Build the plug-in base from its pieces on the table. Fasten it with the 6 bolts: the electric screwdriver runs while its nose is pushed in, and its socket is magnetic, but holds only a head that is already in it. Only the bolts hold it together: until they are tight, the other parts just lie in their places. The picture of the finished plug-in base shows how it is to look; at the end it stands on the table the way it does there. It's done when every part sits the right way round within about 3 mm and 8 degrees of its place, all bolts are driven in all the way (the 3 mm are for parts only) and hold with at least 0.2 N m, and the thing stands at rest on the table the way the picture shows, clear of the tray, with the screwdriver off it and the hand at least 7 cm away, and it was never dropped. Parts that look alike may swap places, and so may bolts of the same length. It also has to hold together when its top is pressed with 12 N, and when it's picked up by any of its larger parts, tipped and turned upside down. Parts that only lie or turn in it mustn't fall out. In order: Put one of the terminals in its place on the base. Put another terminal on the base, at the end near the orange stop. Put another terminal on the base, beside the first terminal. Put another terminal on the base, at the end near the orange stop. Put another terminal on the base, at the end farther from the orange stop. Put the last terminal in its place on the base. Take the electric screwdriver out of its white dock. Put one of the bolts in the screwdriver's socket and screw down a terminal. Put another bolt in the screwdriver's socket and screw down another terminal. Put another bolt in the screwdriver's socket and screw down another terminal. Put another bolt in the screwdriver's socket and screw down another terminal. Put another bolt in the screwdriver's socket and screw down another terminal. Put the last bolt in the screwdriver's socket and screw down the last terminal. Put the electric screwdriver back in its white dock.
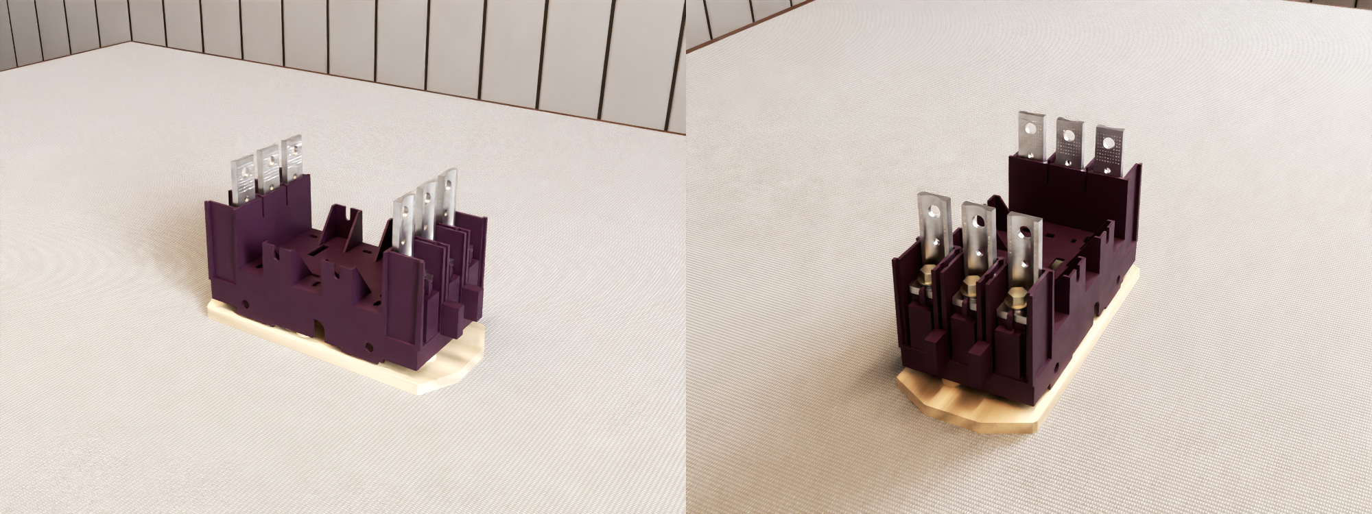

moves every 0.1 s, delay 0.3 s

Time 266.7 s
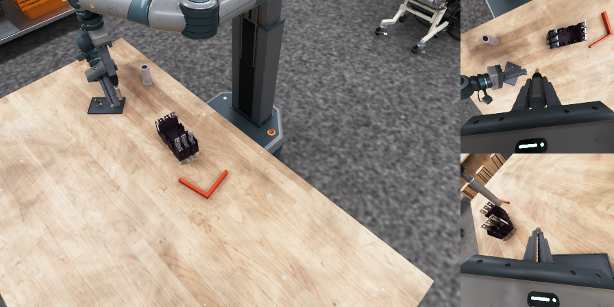C554 R392750489537560429415553500005e367692620 L403695477500600500551500414029e485629456

R520484485457491515500
R519485486459493515500
R519487486463494513500
R518490483472496510500
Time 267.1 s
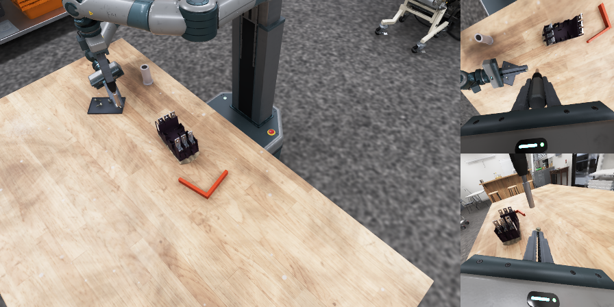C554 R398745484545531416412532465005e383715624 L402698473500600499548499412029e485631456

R517493480482498506500
R514495482490499504500
R510497486
R506498492
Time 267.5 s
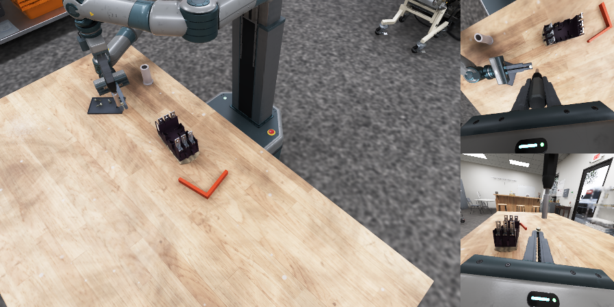C554 R403741479548504412412505452005e401731618 L402698473500600500548500412029e485631456

R504498496
hold
hold
hold
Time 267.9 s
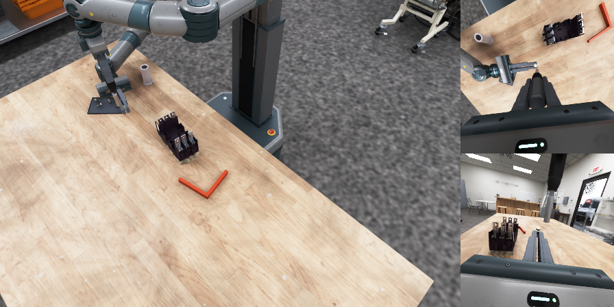C554 R406740474548500412412500452005e406733613 L402698473500600500548500412029e485631456

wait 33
R501499501500500500509
R499497499
R497495496
R493492493500500500509
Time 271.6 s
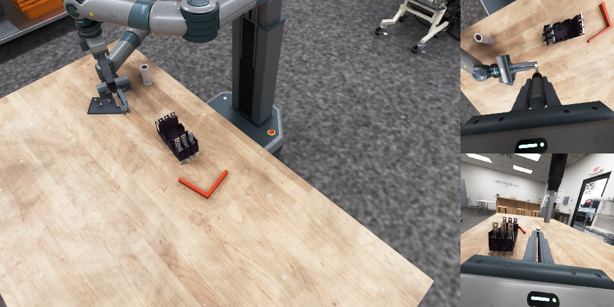C554 R406740474548500412412500452005e406733612 L402698473500600500548500412029e485631456

R491490492
R492489493
R495489496
R499489498500500500509
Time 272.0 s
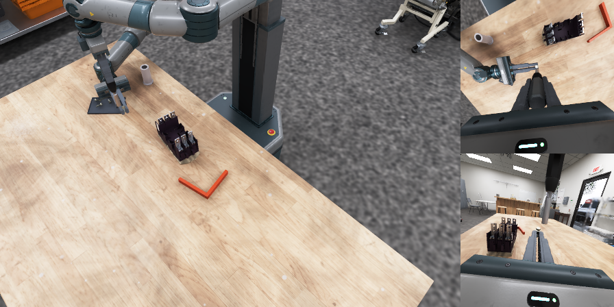C554 R405739473548500412412500452006e405733611 L402698473500600500548500412029e485631456

R500490500
R500490501
R500490501
R501491500
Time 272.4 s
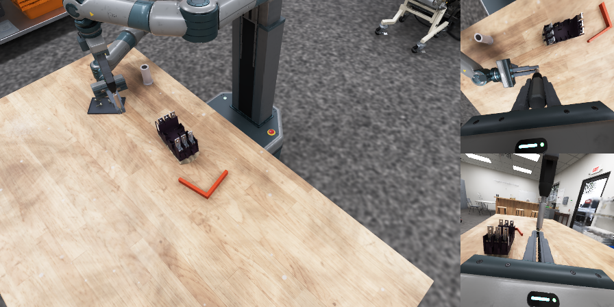C554 R403736471548500412412500452006e403731609 L402698473500600500548500412029e485631456

R501493500
R501492501
R500493502
R500493503
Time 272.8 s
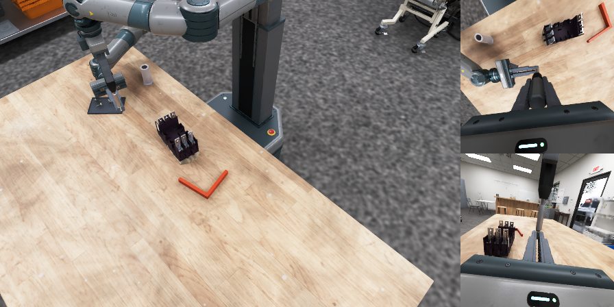C554 R403735471548501412412500452006e402730610 L402697473500600500548500412029e485631456

R500494503
hold
hold
R501501501
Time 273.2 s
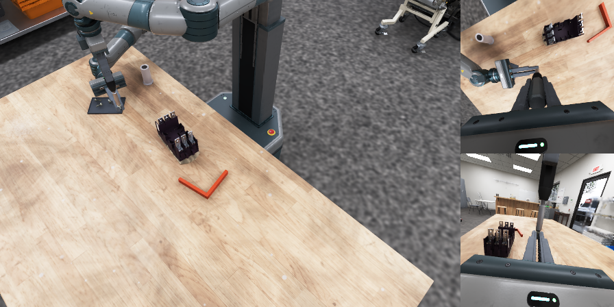C554 R403733472548501412412500452006e402730610 L401697473500600500548500412029e485631456

hold
R502501500
R502502500
hold
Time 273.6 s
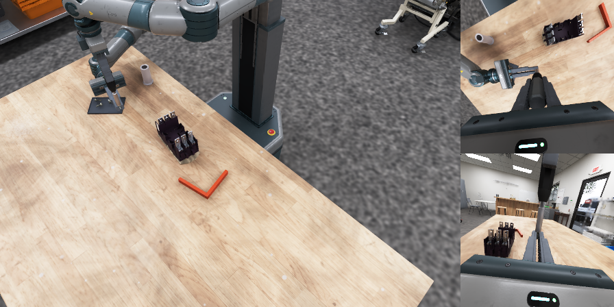C554 R403733472548500412412500452006e402730610 L402697473500600500548500412029e485631456

hold
hold
hold
hold
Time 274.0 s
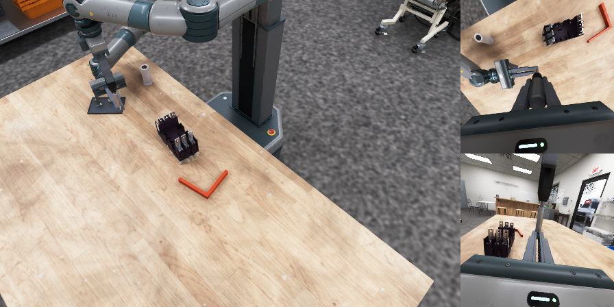C554 R403734472548500412412500452006e402730610 L402698473500600500548500412029e485631456

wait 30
R501499501500500500515
R501499501500500500511
R501499501
L502498501
R500499503
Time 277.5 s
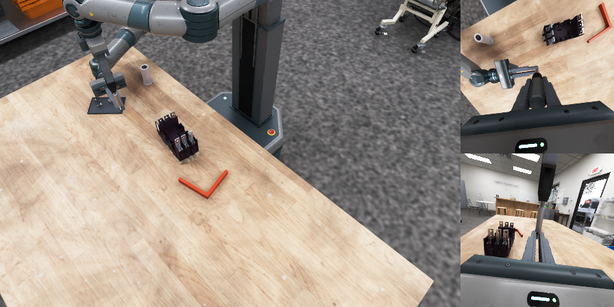C554 R403734472548500412412500452021e402730610 L402698473500600500548500412029e485631456

R497499507
R492499515500500502500 L501495501
R486500526501499504500 L501491500
R480503533503498511519 L505485500500503500500
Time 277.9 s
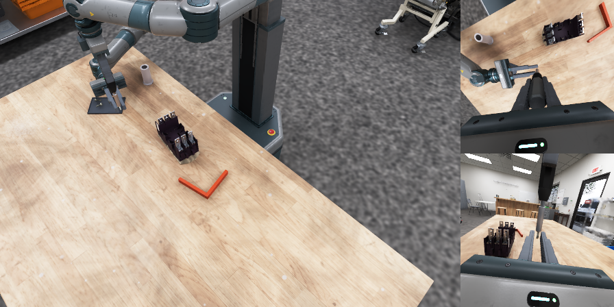C554 R403734472548500412412500452017e402731610 L402698473500600500548500412029e485631456

R476508535507496522500 L511482500500508500500
R475513531510493533500 L521486500500516501500
R473517527513491541500 L531496499501525501500
R473519524515489544500 L539506497502533501500e533507479
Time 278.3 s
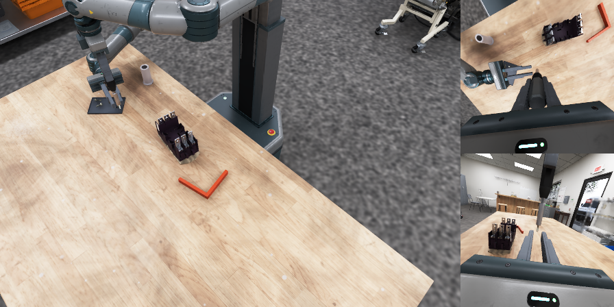C554 R398735479549504413413495451035e400730616 L402696473500600500547500412029e485630456

R472520523516486545500 L544512497502537501500
R471519523516483545500 L546514497502539501500
R470519524517480544500 L546515498501540501500
R469518525518478542500 L545515498501539502500
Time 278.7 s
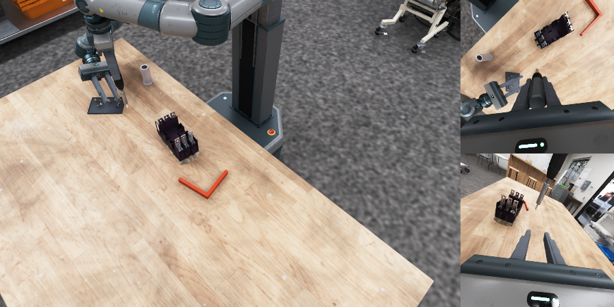C554 R390741488548536420426468441036e386718622 L411695472499600501522501402029e493630451

R469517526519475540500 L543514498501538502500
R468516526521473537500 L540513497501534502500e536512486
R468514525522471535500e485463460 L535513497501528501500
R468513525524469532500 L528513496501521501500
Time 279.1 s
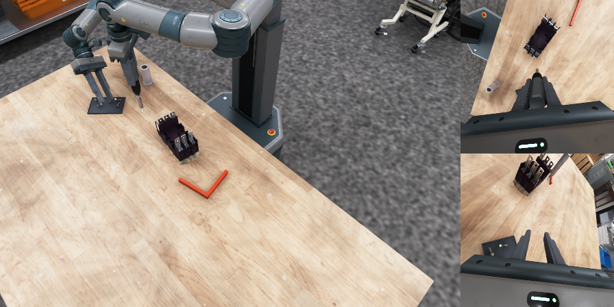C554 R381747495538570439460453421036e375704620 L425700471497600503480502402029e506634444

R469513526525468529500 L521516495500513500500
R470512525525468526500 L514514494
R473511524524470523500 L509513494
R478514520520476519500 L506509496e504504499
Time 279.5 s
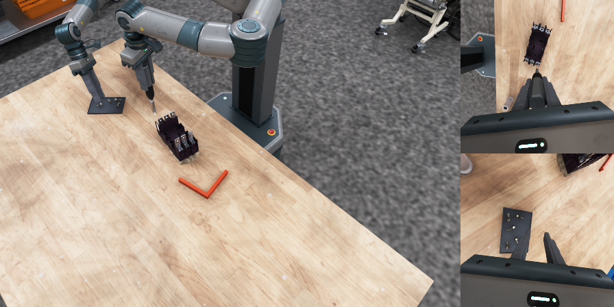C554 R371752503522592468504466406036e369692611 L435705470497600505451502413029e517638440

R485520514514484513500
R492523508508491508500
R497521504
R499514502
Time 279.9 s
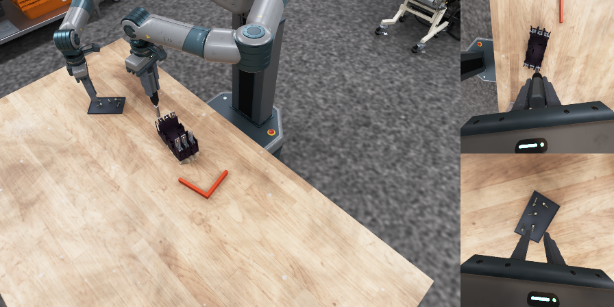C554 R362757509505600495538494408036e368683598 L438710468497600504448502414029e521641439

hold
hold
hold
hold
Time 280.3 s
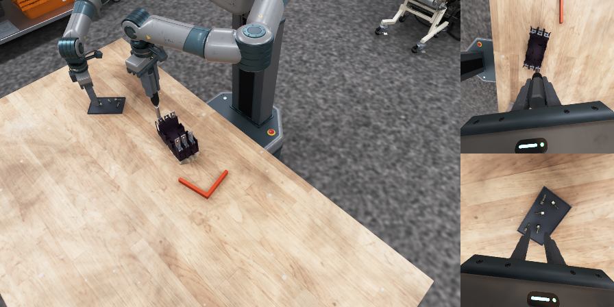C554 R360763511500600501543501410036e370685595 L438710468497600504448502414029e521641439

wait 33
R501500501500500500477
R501503501
R501508500
R500513501
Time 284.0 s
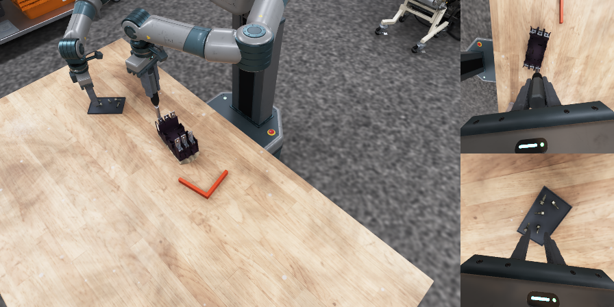C554 R360763511500600501543501410036e370685595 L438710468497600504448502414029e521641439

R500517501499501500500
R500517501
R501515502
R501509501500500500500
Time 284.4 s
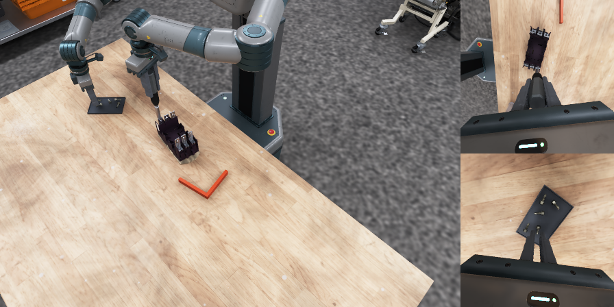C554 R360766511500600501543501410013e371686594 L438710468497600504448502414029e521641439

hold
R501501501
hold
R501500501500500500487
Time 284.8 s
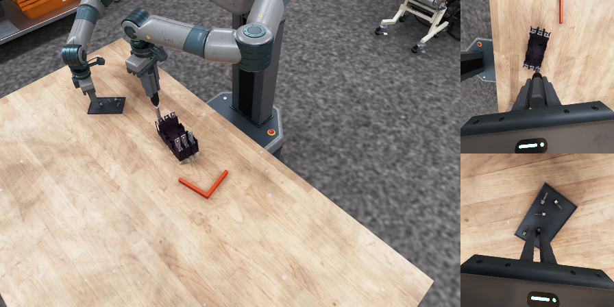C554 R360771511500600500542500409013e372689594 L438710468497600504448502414029e521641439

hold
hold
hold
hold
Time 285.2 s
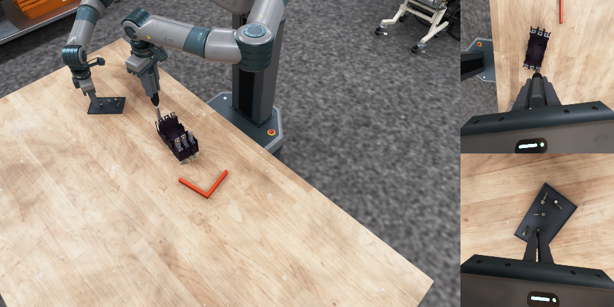C554 R360771511500600500542500409005e372689594 L438710468497600504448502414029e521641439

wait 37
L500499501
L500501501
L500503500
L501504500
L502505500
L502505500
L502505500
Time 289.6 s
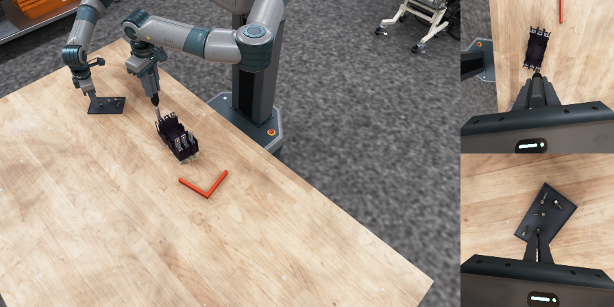C554 R360771511500600500542500409005e372689594 L438710468497600504448502414029e521641439

L502505500
L502505500
L502505500
L501505500
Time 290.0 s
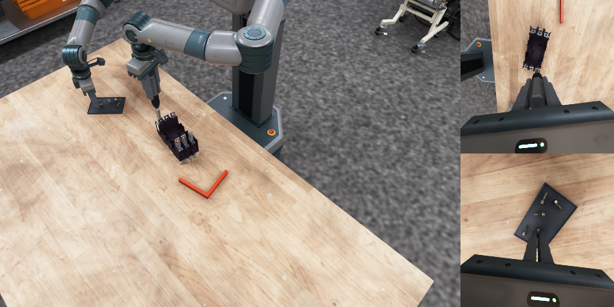C554 R360771511500600500542500409005e372689594 L438712468497600504448502414029e521642439

L500504500500500500500
L500504500
L500504501
L500504502499500499500
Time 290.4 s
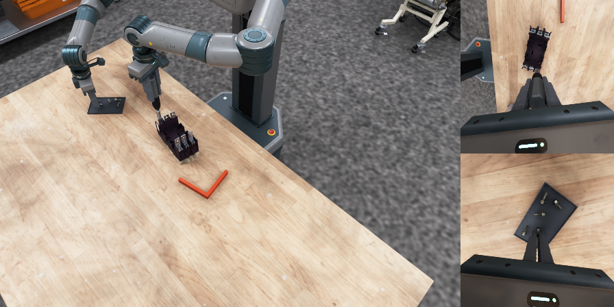C554 R360771511500600500542500409005e372689594 L438715467497600505448502414029e522644439

L499503503498500499500
L499502504498500498500
L498501505497500498500
L498501505497500498500
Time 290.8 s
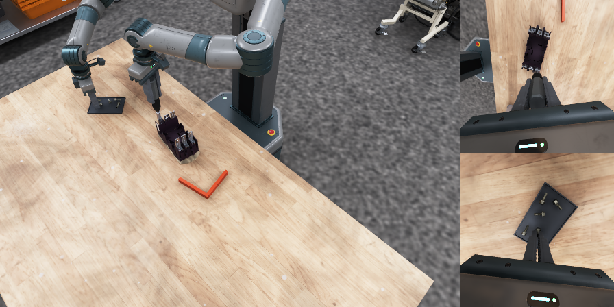C554 R360771511500600500542500409005e372689594 L438717467497600505448502414029e522645439

L498501505
L498501505498500499500
L499502504
L500503503499500499500
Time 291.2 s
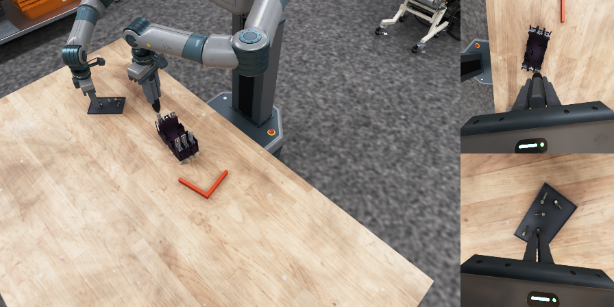C554 R360771511500600500542500409005e372689594 L438718468499600502448501414029e519645440

L500504502
L500503502
L501504502
hold
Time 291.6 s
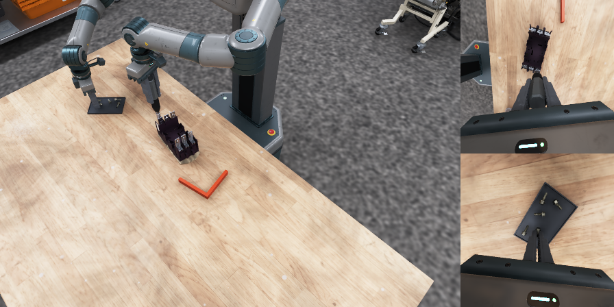C554 R360771511500600500542500409005e372689594 L437719469500600500448500414029e517645440

R501499501 L501498501
hold
hold
hold
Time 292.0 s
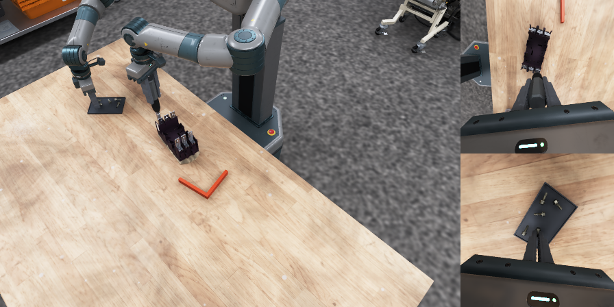C554 R360771511500600500542500409005e372689594 L437719469500600499448500414029e516645440

hold
hold
hold
hold
hold
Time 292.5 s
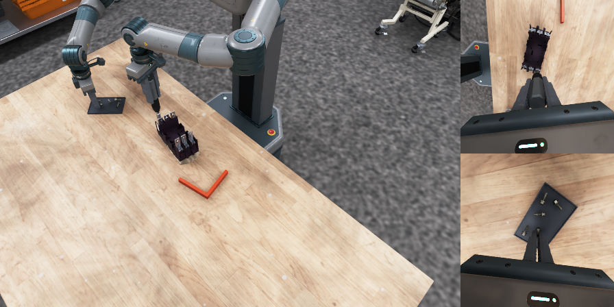C554 R360771511500600500542500409005e372689594 L437719469500600500448500414029e516645440

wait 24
R500496501
R500492501
R502482500
R506471498499501498500
R516464493498505493500
R530465488497510485500
R544470483496515478500
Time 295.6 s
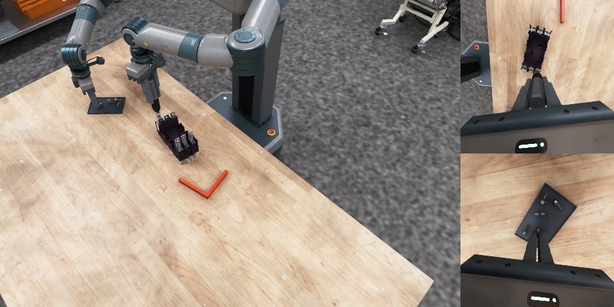C554 R360769511500600500542500409005e371688594 L437719469500600500448500414029e516645440

R554476480495518473500
R558479477494519470500 L501500501
R560479475494519469500 L500502501
R559479475494519469500 L500505502
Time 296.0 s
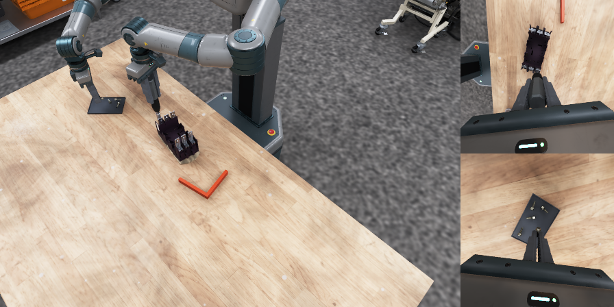C554 R368759508512599497534493406005e370685594 L437719469500600500448500414029e516645440

R559480475496519468500 L500506502
R558481476497518468500 L501507502
R558480475499516467500 L501506501
R558479476500515466500
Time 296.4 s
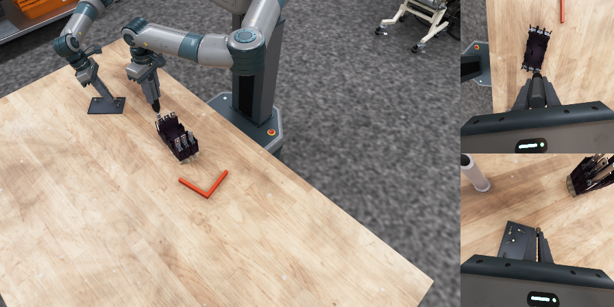C554 R386753500541590486510480402005e373690594 L437719469500600500448500414029e516645440

R557478476501514466500 L500505501
R557477477502513465500
R555477477503513465500
R553481477503511468500 L500505502
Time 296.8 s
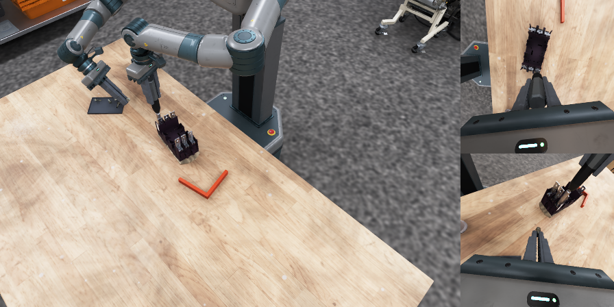C554 R404747492565571475485480403005e378698593 L437720469500600499448500414029e516646440

R551489477502510473500
R548499478501507480500 L501505501
R544509481501505488500
R537514484
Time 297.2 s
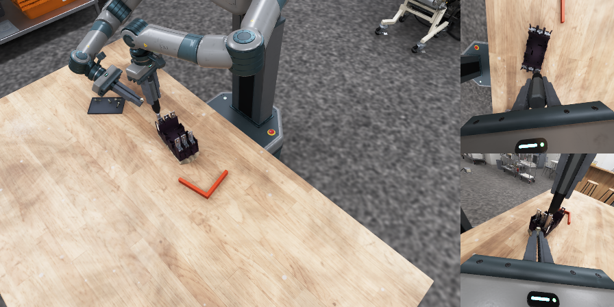C554 R421740485583545466466492406005e386708591 L437720469501600499448500414029e515646440

R531516487500501498500
R522515491 L500505501
R514512495
R507509498
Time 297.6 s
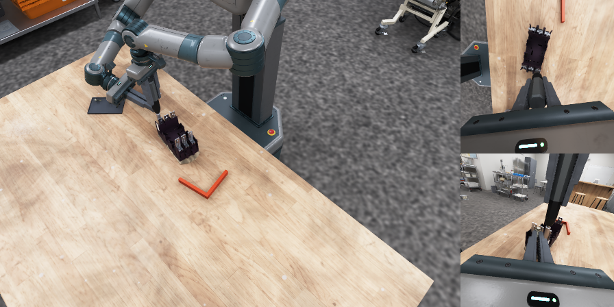C554 R435742478587530461459500409005e394716588 L437721469501600499448500414029e516646440

R503506500
R501504500 L500505502
hold
L501505502
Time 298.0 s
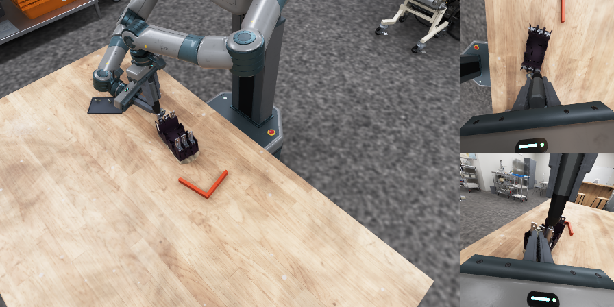C554 R441746476587530461459500409005e398718585 L437721469501600500448500414029e516646440

hold
L501504501
hold
R500501501
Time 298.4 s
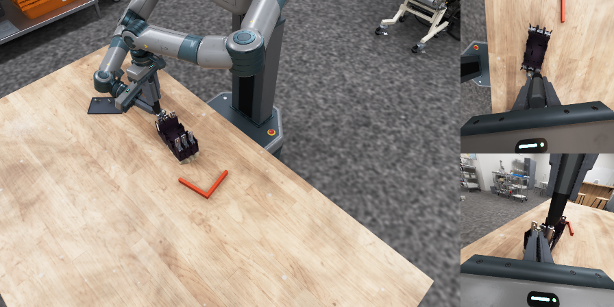C554 R441747475587529461459500409005e398718585 L437721469501600499449500414029e515646440

hold
hold
hold
hold
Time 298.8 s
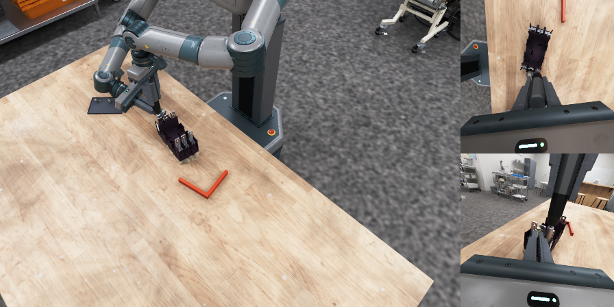C554 R441747475587529461459500409005e398718585 L437722469500600500449500414029e516647440

hold
L501502501
L501500501
L501498501
L501497501
L501497501
hold
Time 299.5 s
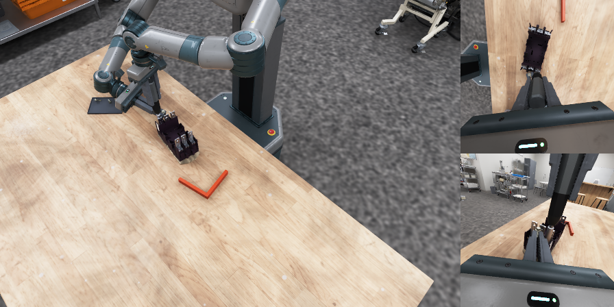C554 R441747475587529461459500409005e398718585 L437721469500600500449500414029e516647440

hold
hold
hold
hold
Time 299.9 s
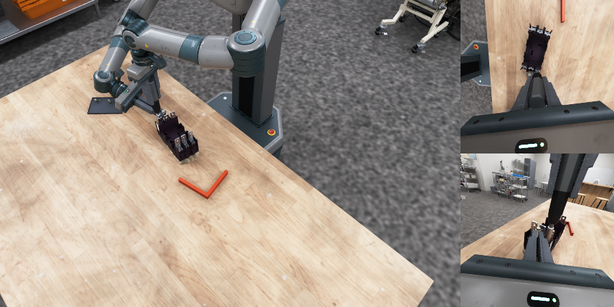C554 R441747475587529461459500409005e398718585 L437721469500600500449500414029e516646440

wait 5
L499498502
L499497503
L498495503
L499492503
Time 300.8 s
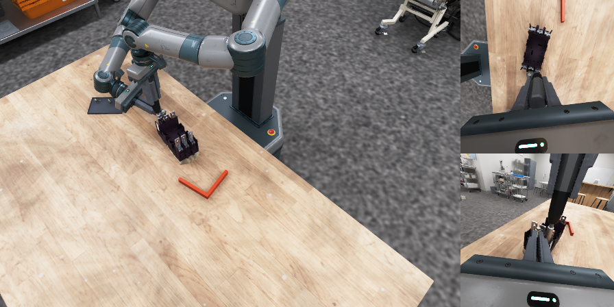C554 R441747475587529461459500409005e398718585 L437721469500600500448500414029e516646440

L499490502
L500488502
L500491502
hold
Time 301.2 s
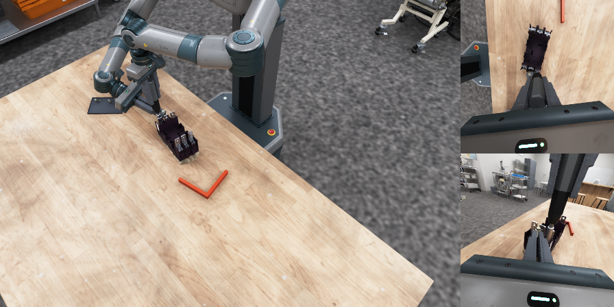C554 R441747475587529461459500409005e398718585 L437720469501600499448500414029e515646440

hold
hold
hold
hold
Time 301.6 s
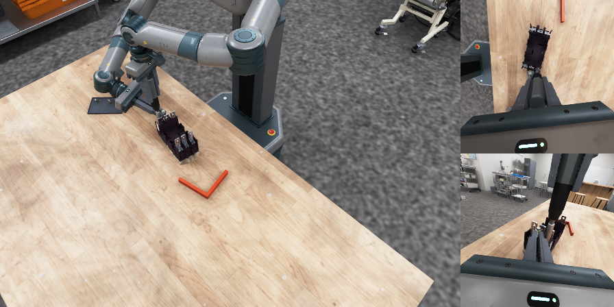C554 R441747475587529461459500409005e398718585 L436718470500600500448500414029e516645440

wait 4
L501499501
L501500501
L501502501
L500502501
L500503501
L500503501
L500503501
L500503502
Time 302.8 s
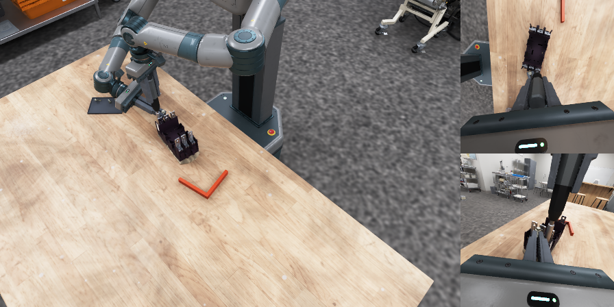C554 R441747475587529461459500409005e398718585 L437719470500600500448500414029e516645440

hold
L500504501
hold
hold
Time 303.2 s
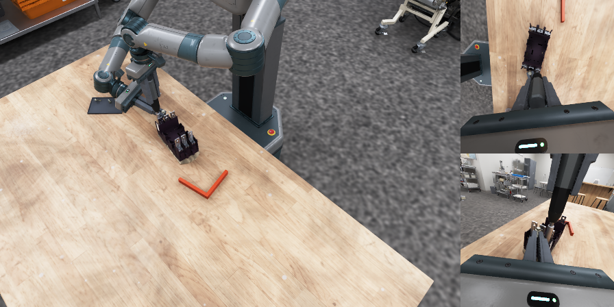C554 R441747475587529461459500409005e398718585 L436719470500600500448500414029e516646440

hold
hold
hold
hold
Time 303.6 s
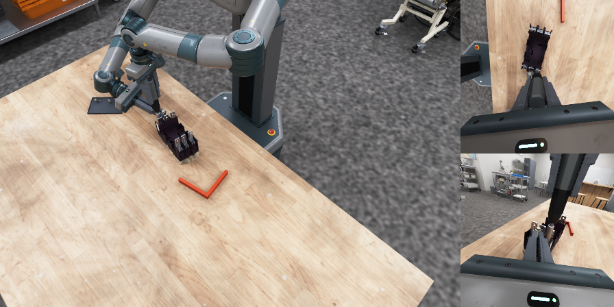C554 R441747475587529461459500409005e398718585 L436720470501600499448500414029e515646441

hold
hold
hold
hold
